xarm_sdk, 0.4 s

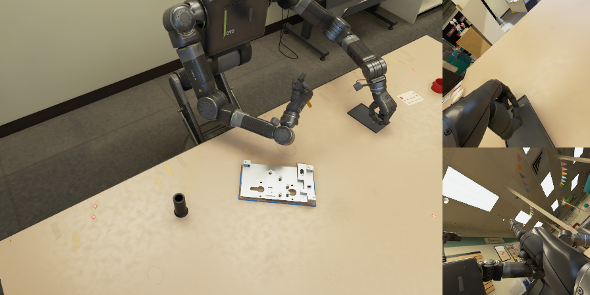R 371 44 260, -87 31 37, 48 64 59, 0, tips 67 94 79, 22 33 69, 5 28 64, -11 25 60, -27 39 73. L 580 347 25, 0 0 -100, -100 -2 0, 0, tips 18 -38 106, 19 -52 108, 6 -43 69, -10 -42 61, -21 -40 55. Base. Camera 1072 -720 1057, -54 35 -77, 54 84 0
right.set_servo_cartesian([371.4, 43.7, 259.7, 57.8, -45.6, -85.5])
right.set_gripper_position(0)
right.move_thumb(66.8, 94.1, 79.5)
right.move_index(21.8, 33.1, 68.6)
right.move_middle(4.8, 28.4, 63.8)
right.move_ring(-11.2, 25.4, 59.9)
right.move_little(-27.4, 38.9, 73.4)
left.set_servo_cartesian([580.0, 347.1, 24.6, 180.0, 0.0, -88.7])
left.set_gripper_position(0)
left.move_thumb(17.6, -37.6, 106.0)
left.move_index(19.1, -51.7, 107.9)
left.move_middle(6.4, -43.5, 69.0)
left.move_ring(-9.7, -41.5, 61.4)
left.move_little(-20.8, -40.1, 55.4)
base.move(0.0, 0.0, 0.0)

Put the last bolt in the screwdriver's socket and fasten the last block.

right.set_servo_cartesian([371.0, 43.7, 260.3, 58.2, -45.6, -85.8])
right.move_thumb(64.3, 95.6, 80.0)
right.move_index(22.0, 33.6, 64.0)
right.move_middle(4.9, 31.9, 57.8)
right.move_ring(-11.6, 28.3, 54.3)
right.move_little(-27.6, 39.3, 71.0)
left.set_servo_cartesian([541.1, 346.3, 39.5, 179.9, -0.1, -84.1])
left.move_thumb(17.7, -39.0, 105.5)
left.move_index(19.5, -49.8, 107.2)
left.move_middle(6.2, -43.5, 68.4)
left.move_ring(-9.8, -40.9, 61.0)
left.move_little(-21.3, -40.0, 55.1)
